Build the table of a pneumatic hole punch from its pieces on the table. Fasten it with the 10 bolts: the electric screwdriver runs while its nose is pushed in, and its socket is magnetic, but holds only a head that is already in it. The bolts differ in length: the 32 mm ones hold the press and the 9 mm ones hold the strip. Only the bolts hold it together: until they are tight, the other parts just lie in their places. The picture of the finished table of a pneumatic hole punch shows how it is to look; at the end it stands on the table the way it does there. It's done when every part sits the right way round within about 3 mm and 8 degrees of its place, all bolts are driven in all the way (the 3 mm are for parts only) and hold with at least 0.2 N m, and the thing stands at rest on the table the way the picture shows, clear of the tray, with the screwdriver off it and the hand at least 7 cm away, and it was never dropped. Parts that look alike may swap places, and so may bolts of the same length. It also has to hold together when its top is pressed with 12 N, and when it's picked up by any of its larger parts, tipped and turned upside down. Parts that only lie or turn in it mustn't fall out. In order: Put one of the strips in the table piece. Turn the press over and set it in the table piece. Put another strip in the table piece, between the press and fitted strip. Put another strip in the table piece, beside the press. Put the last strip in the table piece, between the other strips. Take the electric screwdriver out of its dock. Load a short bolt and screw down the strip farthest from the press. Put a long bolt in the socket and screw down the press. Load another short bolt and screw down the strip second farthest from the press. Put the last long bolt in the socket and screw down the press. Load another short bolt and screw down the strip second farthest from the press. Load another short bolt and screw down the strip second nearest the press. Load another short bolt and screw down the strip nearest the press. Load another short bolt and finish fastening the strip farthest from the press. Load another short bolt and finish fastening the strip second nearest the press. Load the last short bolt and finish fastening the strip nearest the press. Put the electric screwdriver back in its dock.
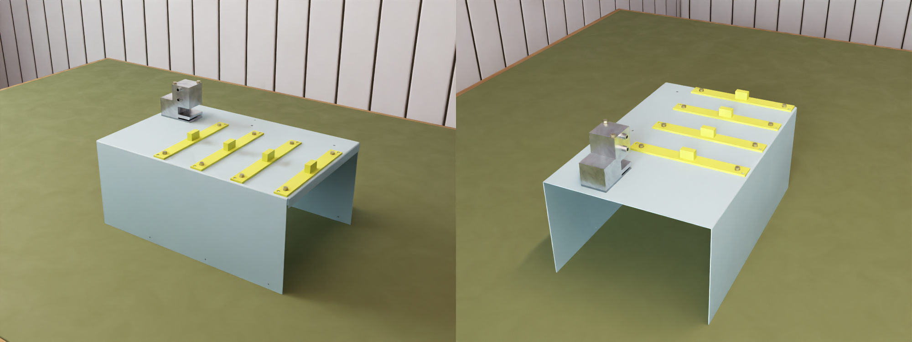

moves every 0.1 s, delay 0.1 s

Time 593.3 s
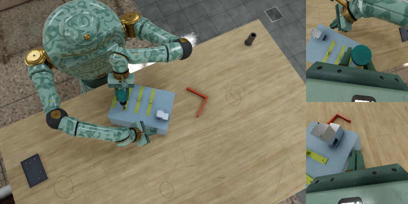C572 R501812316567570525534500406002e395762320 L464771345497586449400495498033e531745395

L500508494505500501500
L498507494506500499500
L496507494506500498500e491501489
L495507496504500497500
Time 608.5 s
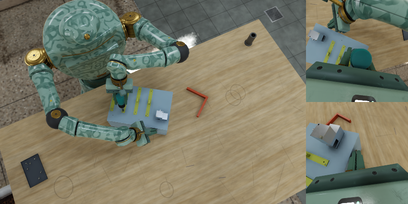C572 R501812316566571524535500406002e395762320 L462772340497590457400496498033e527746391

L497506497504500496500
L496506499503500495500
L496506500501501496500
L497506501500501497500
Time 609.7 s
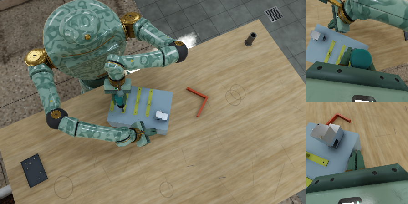C572 R501812316566571525535500406002e395762320 L461770340499591458400498498033e525743390

hold
hold
hold
hold
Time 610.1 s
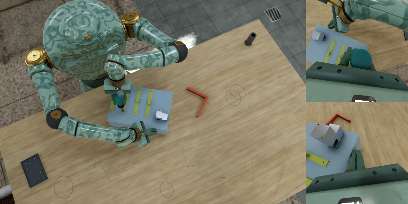C572 R501812316566571525535500406002e395762320 L461770340499591458400498498033e525743390

hold
hold
hold
hold
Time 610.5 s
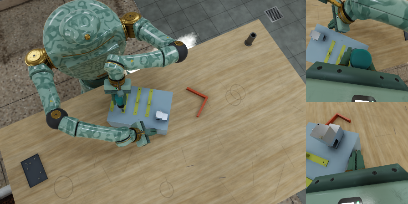C572 R501812316566571525535500406002e395762320 L461770340499591458400498498033e525743390

hold
hold
hold
hold
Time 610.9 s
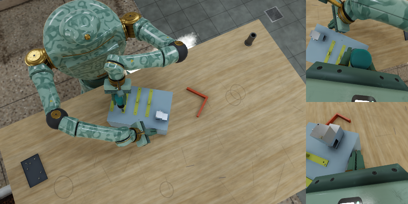C572 R501812316566571525535500406002e395762320 L461770340499591458400498498033e525743390

hold
hold
hold
hold
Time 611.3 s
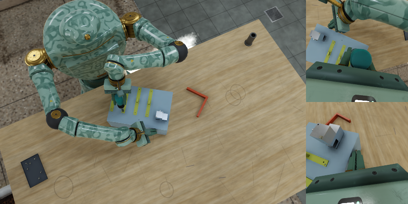C572 R501812316566571525535500406002e395762320 L461770340499590457400498498033e525743390

hold
hold
hold
hold
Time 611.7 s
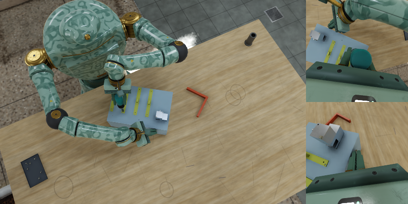C572 R501812316566571525535500406002e395762320 L461770340499591458400498498033e525743390

hold
hold
hold
hold
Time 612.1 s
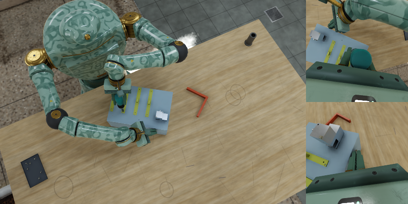C572 R501812316566571525535500406002e395762320 L461770340499591457400498498033e525743390

hold
hold
hold
hold
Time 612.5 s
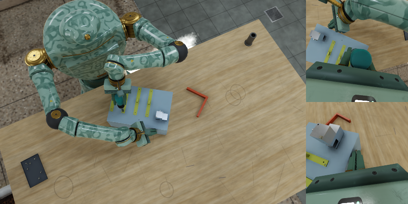C572 R501812316566571525535500406002e395762320 L461770340499591458400498498033e525743390

hold
hold
hold
hold
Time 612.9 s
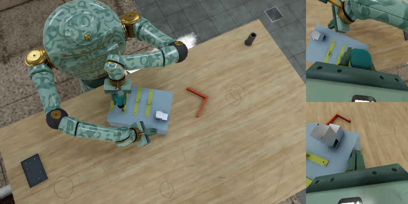C572 R501812316566571525535500406002e395762320 L461770340499591458400498498033e525743390

hold
hold
hold
L499501500
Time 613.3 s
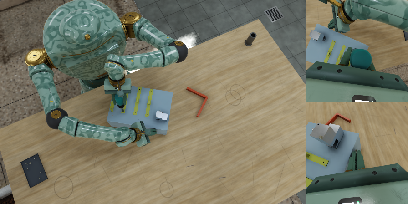C572 R501812316566571525535500406002e395762320 L461770340499591458400498498033e525743390

L500501500500500499500
L500501500500500500500
L501501501499500500500
L501501501499500501500
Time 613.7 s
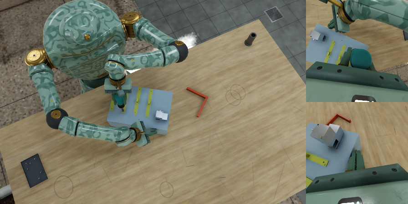C572 R501812316566571525535500406002e395762320 L461771340498590457400497498033e525743391

L501500501499500502500
L501499500499500502500
hold
hold
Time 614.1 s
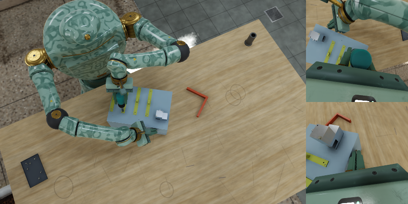C572 R501812316566571525535500406002e395762320 L462771341496589455400495498033e527745392

hold
L500499500
hold
L500500500
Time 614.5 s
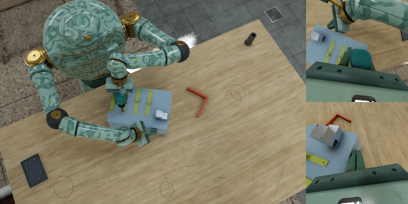C572 R501812316566571525535500406002e395762320 L462771340496589455400494498033e527745392

L500499500
hold
hold
hold
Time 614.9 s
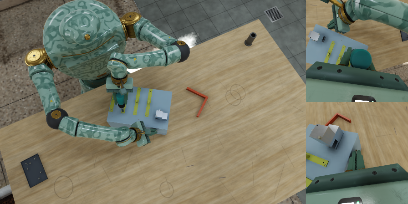C572 R501812316566571525535500406002e395762320 L462771340496589455400494498033e528745392

hold
hold
hold
hold
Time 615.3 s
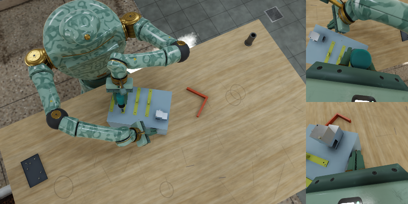C572 R501812316566571525535500406002e395762320 L462771340496589455400495498032e527745392

L500500501
hold
hold
hold
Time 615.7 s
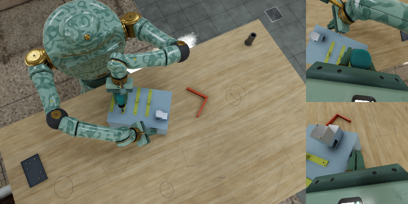C572 R501812316566571525535500406002e395762320 L462771340496589454400494498033e528745392

hold
hold
hold
hold
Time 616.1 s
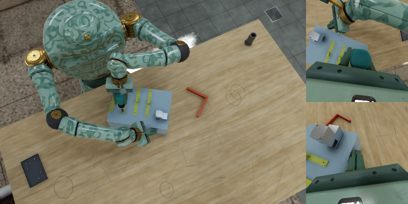C572 R501812316566571525535500406002e395762320 L462771340496589455400495498033e527745392

hold
hold
hold
hold
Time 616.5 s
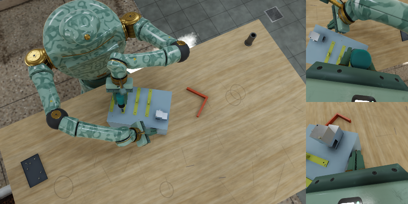C572 R501812316566571525535500406002e395762320 L462771340496589454400494498033e528745392

hold
hold
hold
hold
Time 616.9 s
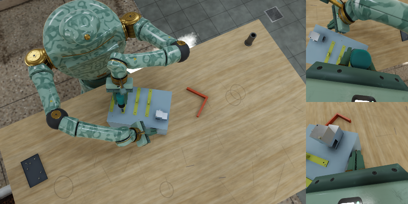C572 R501812316566571525535500406002e395762320 L462771340496589454400494498033e528745392

hold
hold
hold
hold
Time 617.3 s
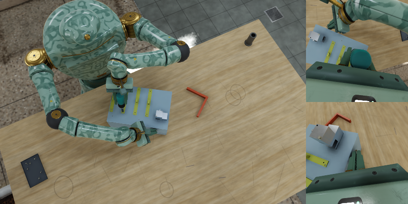C572 R501812316566571525535500406002e395762320 L462771340496589454400494498033e528745392

hold
hold
hold
hold
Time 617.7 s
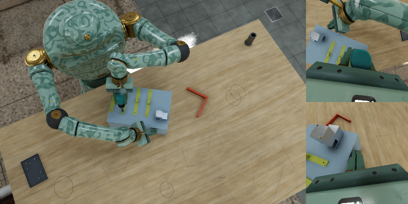C572 R501812316566571525535500406002e395762320 L462771340496589454400494498033e528745392

hold
L500501500
L500500500
hold
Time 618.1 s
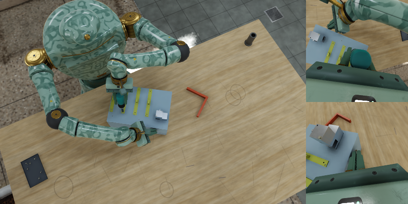C572 R501812316566571525535500406002e395762320 L462771340496589455400494498033e527745392

hold
hold
hold
hold
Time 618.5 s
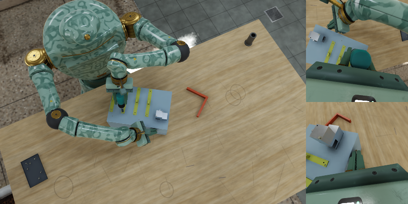C572 R501812316566571525535500406002e395762320 L462770340496589454400494498033e527745392

hold
R500499500
R500499499
R500500497
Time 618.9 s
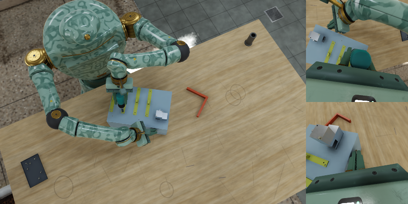C572 R501812316566571525535500406002e395762320 L462770340496589455400494498033e527745392

R499500495
R499500493
R499499491
R499500491
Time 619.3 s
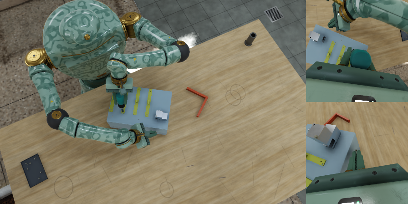C572 R501812313566571525535500406002e396763320 L462770340496589454400495498033e527745392

R499500493
R499500495
R499499497
hold
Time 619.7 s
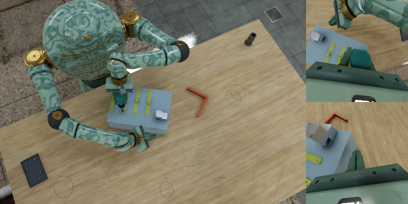C572 R500812310566571525535500406002e396764320 L462770340496589454400494498033e527745392

hold
R500500500
hold
hold
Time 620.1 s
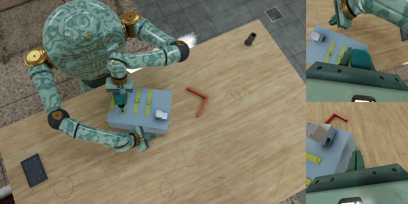C572 R500812310566571525535500406002e396764320 L462770340496589454400495498033e527745392

hold
hold
hold
hold
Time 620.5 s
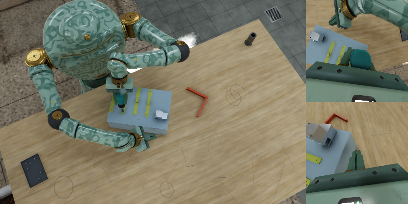C572 R500812310566571525535500406002e396764320 L462770340496589454400494498033e527745392

hold
hold
hold
hold
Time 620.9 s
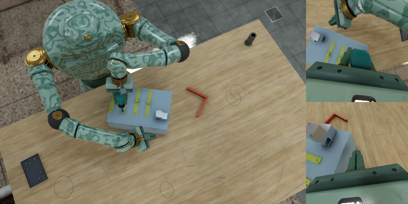C572 R500812310566571525535500406002e396764320 L462770340496589454400494498033e527745392

hold
hold
hold
L500501501500500500500
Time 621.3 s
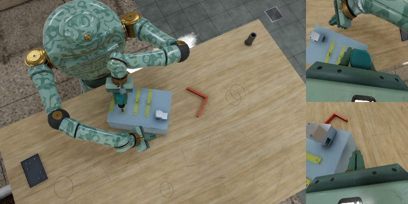C572 R500812310566571525535500406002e396764320 L462770340496589454400494498033e527745392

L500502503499500500500
L500502503498500500500
L499504503
L499506502
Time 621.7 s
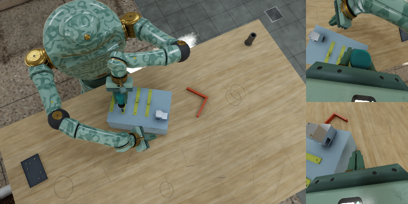C572 R500812310566571525535500406002e396764320 L462771341496588452400495498033e528745392

L499507501500501500500
L499507501
L501508500501502502500
L503509499501502504500e507519501
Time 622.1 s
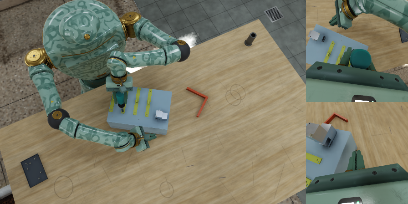C572 R500812310566571525535500406002e396764320 L462771341497587451400494496033e528745393

L504508499501502505500
L505508499501502506500
L506508499500502507500
L506508499500502507500
